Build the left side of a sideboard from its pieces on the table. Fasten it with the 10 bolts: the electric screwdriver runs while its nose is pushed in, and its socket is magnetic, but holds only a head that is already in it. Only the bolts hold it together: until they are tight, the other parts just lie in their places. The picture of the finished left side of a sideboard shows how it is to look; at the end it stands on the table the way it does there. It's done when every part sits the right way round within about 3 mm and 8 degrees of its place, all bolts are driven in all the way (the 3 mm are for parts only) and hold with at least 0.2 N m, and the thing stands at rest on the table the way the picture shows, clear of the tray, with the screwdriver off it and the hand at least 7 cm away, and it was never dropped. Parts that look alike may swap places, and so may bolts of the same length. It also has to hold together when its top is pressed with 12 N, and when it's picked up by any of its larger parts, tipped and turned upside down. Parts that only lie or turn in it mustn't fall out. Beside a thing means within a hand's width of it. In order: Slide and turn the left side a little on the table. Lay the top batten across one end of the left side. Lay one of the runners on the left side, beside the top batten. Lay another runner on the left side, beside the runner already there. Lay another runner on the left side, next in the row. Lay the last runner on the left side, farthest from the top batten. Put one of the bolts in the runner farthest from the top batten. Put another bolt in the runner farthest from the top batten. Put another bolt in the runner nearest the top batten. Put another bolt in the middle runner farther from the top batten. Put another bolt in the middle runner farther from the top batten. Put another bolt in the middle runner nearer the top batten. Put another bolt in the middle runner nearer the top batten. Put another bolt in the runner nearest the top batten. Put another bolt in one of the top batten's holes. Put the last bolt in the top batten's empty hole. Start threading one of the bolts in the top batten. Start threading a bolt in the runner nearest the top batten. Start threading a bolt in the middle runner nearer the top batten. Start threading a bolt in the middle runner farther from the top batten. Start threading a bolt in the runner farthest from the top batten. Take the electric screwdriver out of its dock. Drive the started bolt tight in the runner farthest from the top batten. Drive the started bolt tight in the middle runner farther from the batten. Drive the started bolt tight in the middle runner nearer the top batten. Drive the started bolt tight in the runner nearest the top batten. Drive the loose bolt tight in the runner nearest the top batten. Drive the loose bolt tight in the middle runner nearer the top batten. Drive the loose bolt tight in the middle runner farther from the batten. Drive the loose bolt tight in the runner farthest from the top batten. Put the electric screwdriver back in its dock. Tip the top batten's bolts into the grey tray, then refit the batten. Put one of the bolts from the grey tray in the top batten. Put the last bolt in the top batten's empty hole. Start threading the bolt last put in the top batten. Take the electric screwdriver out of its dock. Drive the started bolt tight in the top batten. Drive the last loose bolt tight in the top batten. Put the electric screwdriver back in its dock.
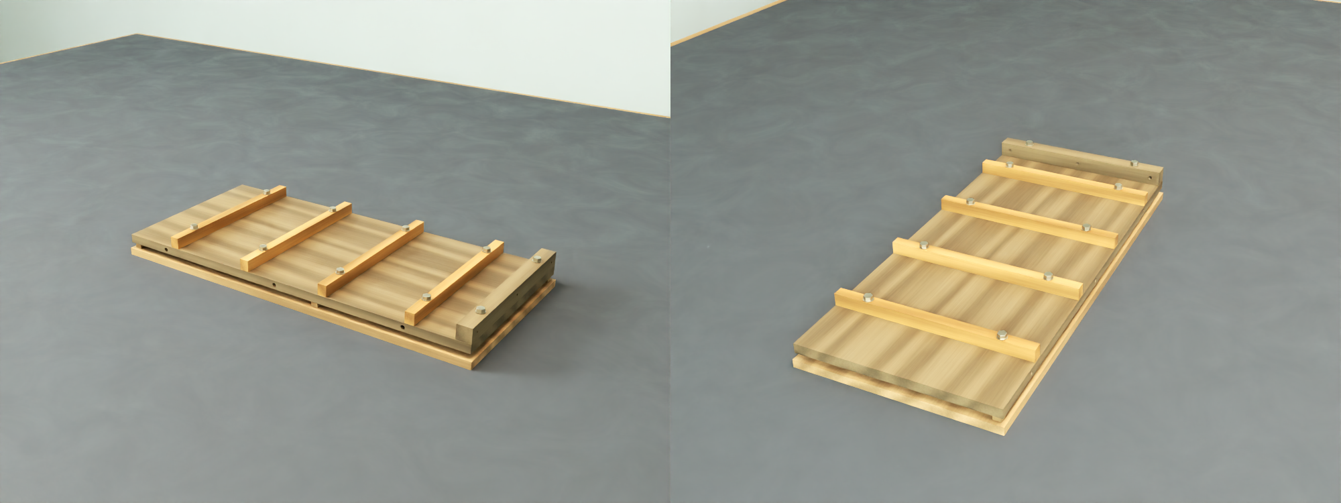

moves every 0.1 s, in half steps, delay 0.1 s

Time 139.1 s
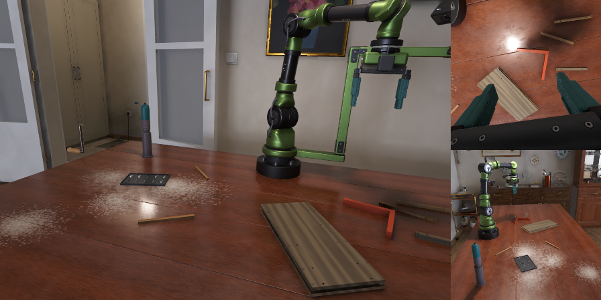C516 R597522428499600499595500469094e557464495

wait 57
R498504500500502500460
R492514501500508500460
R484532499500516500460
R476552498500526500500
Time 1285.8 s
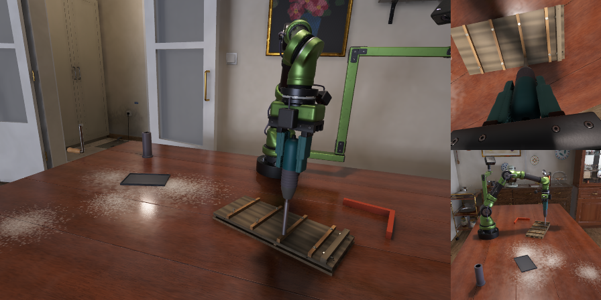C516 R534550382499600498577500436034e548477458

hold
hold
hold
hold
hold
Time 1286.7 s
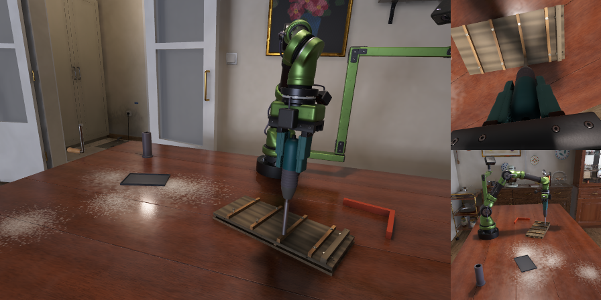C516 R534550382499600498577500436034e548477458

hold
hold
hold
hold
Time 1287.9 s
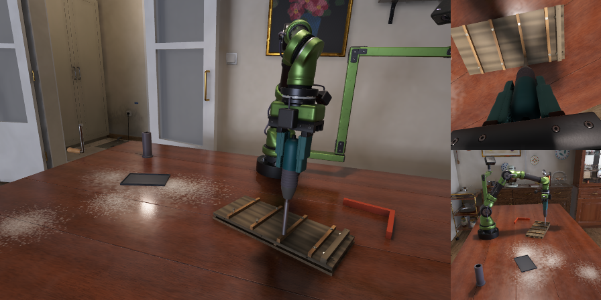C516 R534550382499600498577500436034e548477458

hold
hold
hold
hold
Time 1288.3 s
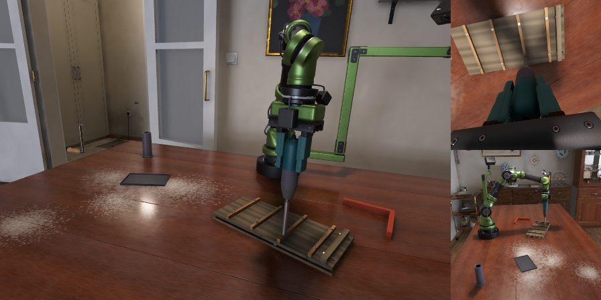C516 R534550382499600498577500436034e548477458

hold
hold
hold
hold
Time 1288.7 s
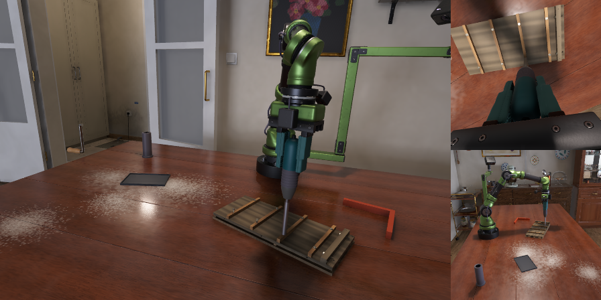C516 R534550382499600498577500436034e548477458

hold
hold
hold
hold
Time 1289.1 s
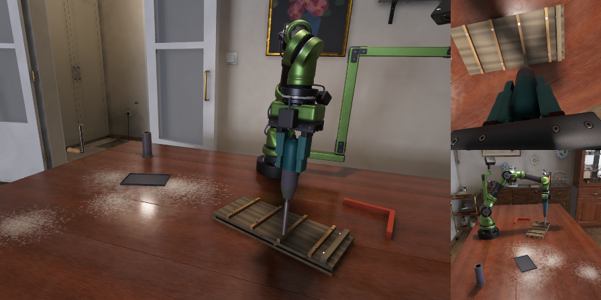C516 R534550382499600498577500436034e548477458

hold
hold
hold
hold
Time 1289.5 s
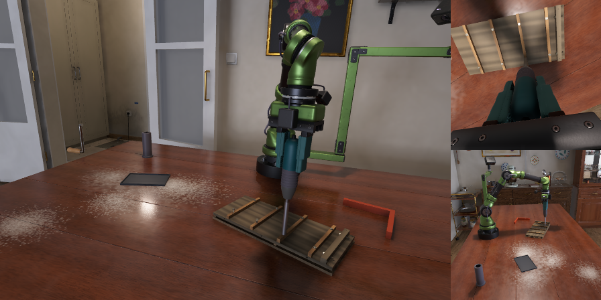C516 R534550382499600498577500436034e548477458

hold
hold
hold
hold
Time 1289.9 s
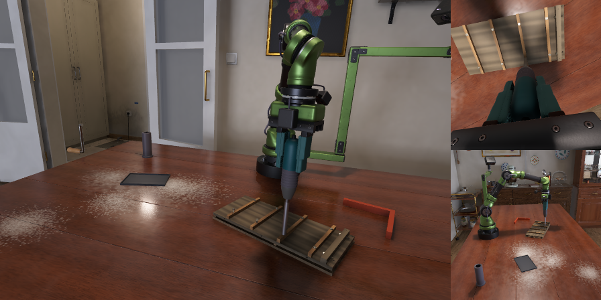C516 R534550382499600498577500436034e548477458

hold
hold
hold
hold
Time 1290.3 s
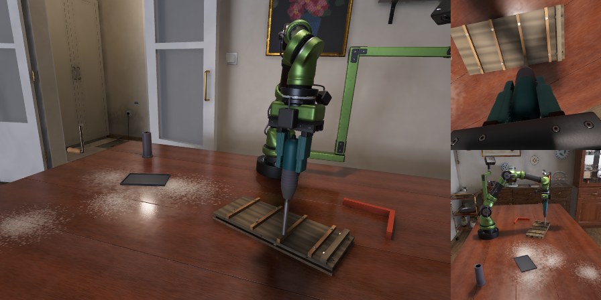C516 R534550382499600498577500436034e548477458

hold
hold
hold
hold
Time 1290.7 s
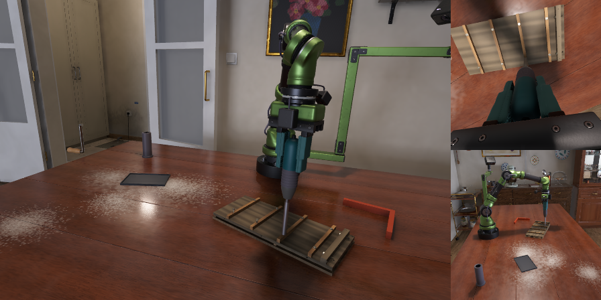C516 R534550382499600498577500436034e548477458

hold
hold
hold
hold
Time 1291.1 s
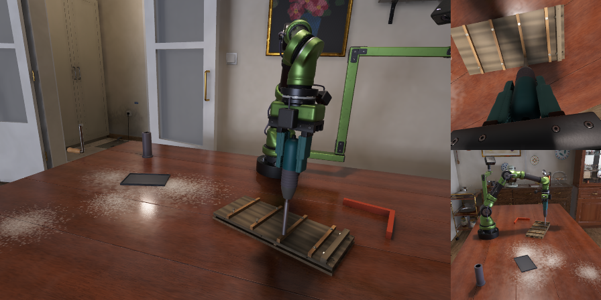C516 R534550382499600498577500436034e548477458

R498504502498500500500
R495494503496500497500
R489494508493500493500
R482502513488500488500
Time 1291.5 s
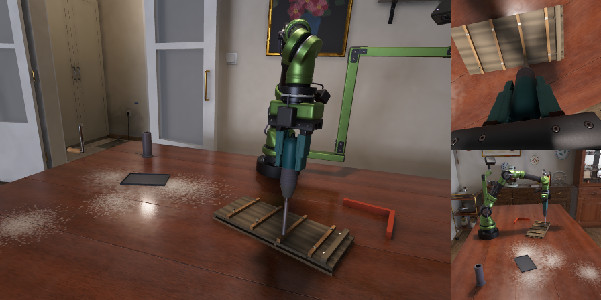C516 R533549382500600497577498436034e546476460

R477502519484500485500
R474502520484500483500
R474504520484500483500
R474506520484500483500
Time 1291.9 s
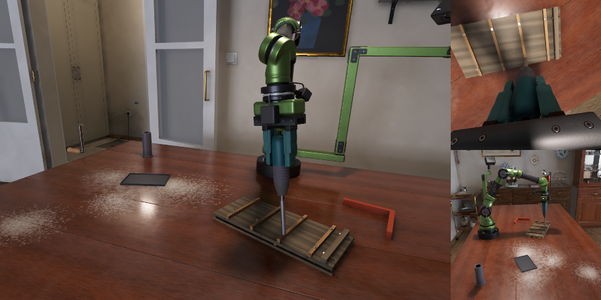C516 R529549386512598487576483437034e543473466

R479506519486500486500
R483506516490500488500
R488504510493500493500
R493502507497500495500
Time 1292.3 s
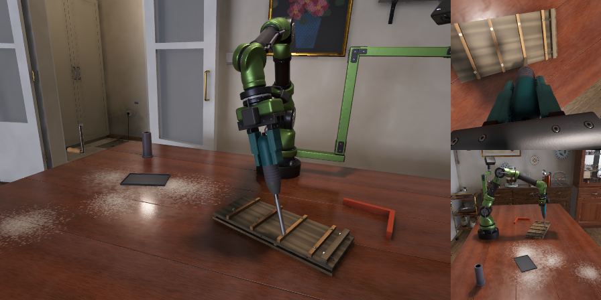C516 R524551390524594476573466440034e539471472

R497494504
R500486502
R498482502
R495482503502502502500
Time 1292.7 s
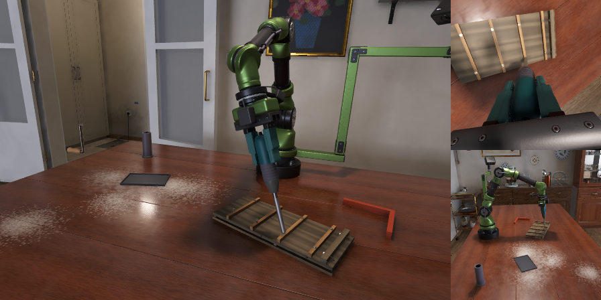C516 R523549391525594476572465440034e539471472

R493478507508502511500
R493476507515500519500
R493478507520500524500
R495486507522500526500
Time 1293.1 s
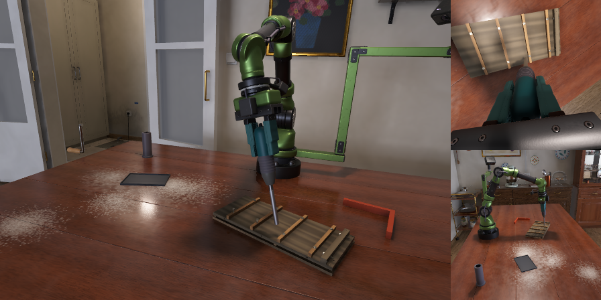C516 R522545393515597484575478437034e542470472

R495494505520500524500
R495500503515500519500
R498506502508500511500
R500506500503500505500
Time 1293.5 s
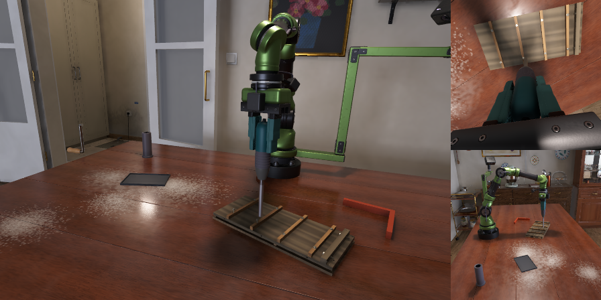C516 R521544394499600497576499436034e544472468

R500504500
hold
hold
hold
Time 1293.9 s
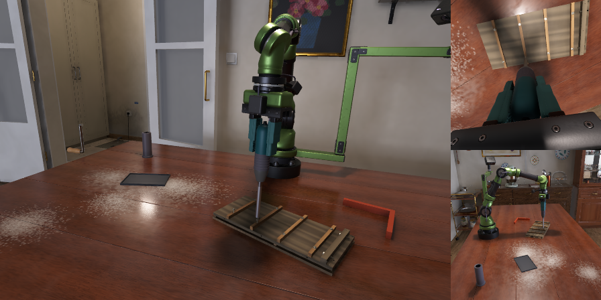C516 R521545394498600498576500435034e544472468

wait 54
R500500500
R502502500
R502504500
R502504500
R500504500
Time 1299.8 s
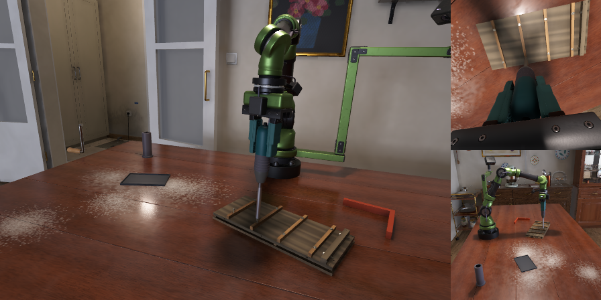C516 R521546394498600498576500435034e544472468

R500502500
R500504500
R500506500
R500508500
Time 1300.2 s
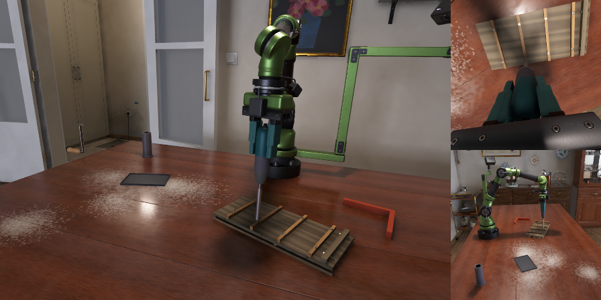C516 R521547394498600498576500435034e544472467

R500508500
R500508500
hold
hold
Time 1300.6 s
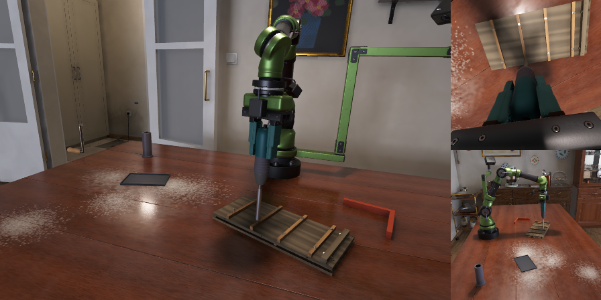C516 R521547394498600498576500435034e544472467

hold
hold
hold
hold
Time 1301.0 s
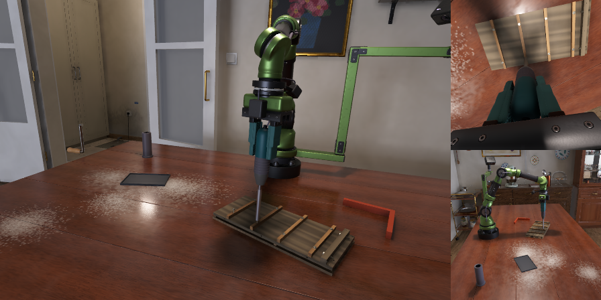C516 R521547394498600498576500435034e544472467

hold
hold
hold
R500506500
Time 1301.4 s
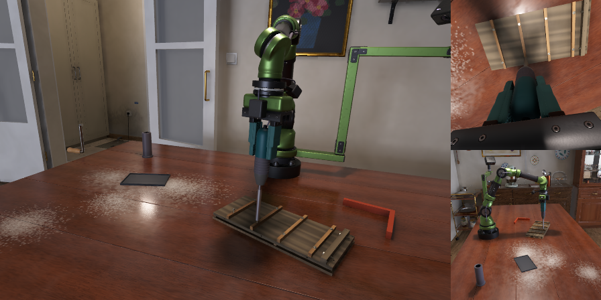C516 R521547394498600498576500435034e544472467

R498510500
R498512500
R498510500
R498510500
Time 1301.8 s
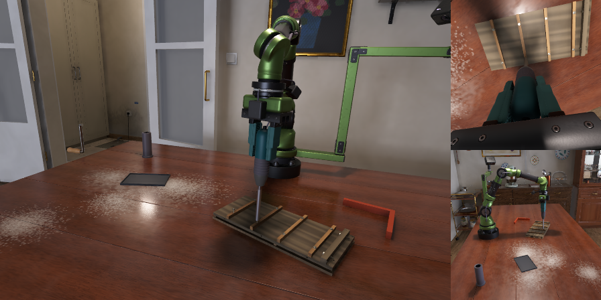C516 R520548393498600498576500435034e544472467

R498512500
hold
R498512502
hold
